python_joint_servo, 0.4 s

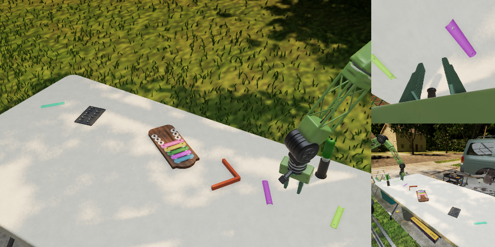R joints -9 62 90 -11 34 -38, 922 106 65, -8 -12 -99, 83 -56 0, 40. Torso joints 791. Base. Camera 1359 1128 1123, -2 -81 -59, -100 2 1
arm.servo_j([-0.150, 1.090, 1.564, -0.191, 0.590, -0.667])
arm.gripper.move(0.040)
torso.move(0.791)
base.move(0.000, 0.000, 0.000)

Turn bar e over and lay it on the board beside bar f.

arm.servo_j([-0.150, 1.090, 1.564, -0.190, 0.591, -0.668])
base.move(-0.070, 0.043, -0.017)
